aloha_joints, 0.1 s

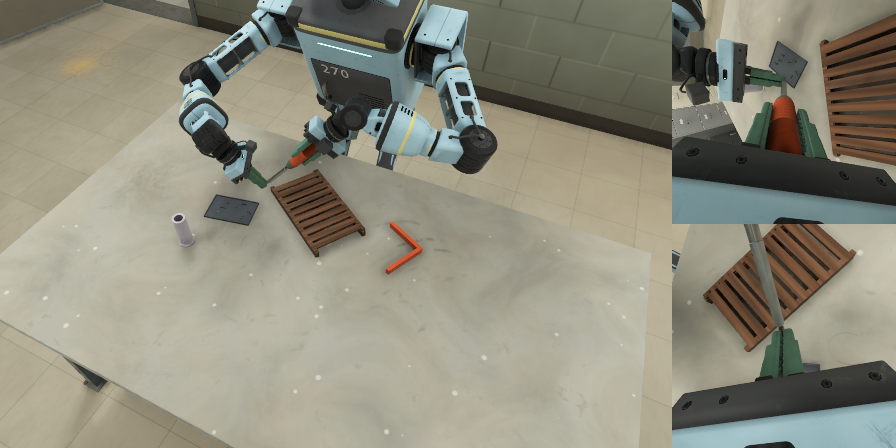R joints 87 33 -65 86 99 -84 112, 505 -98 138, -24 51 -82, 91 42 0, 2. L joints 95 38 -72 124 -112 60 -72, 455 10 240, 29 -64 -71, -29 64 -71, 29. Torso joints 430. Base. Camera 1301 524 1118, -58 -28 -76, -43 90 0
[1.656, 0.671, -1.249, 2.160, -1.957, 1.050, -1.254, 0.27, 1.522, 0.573, -1.138, 1.499, 1.730, -1.463, 1.959, 0.02, 0.430, 0.000, 0.000, 0.000]

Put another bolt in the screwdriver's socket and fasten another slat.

[1.650, 0.663, -1.254, 2.153, -1.969, 1.045, -1.253, 0.00, 1.522, 0.573, -1.138, 1.499, 1.730, -1.463, 1.959, 0.00, 0.430, 0.000, 0.000, 0.000]
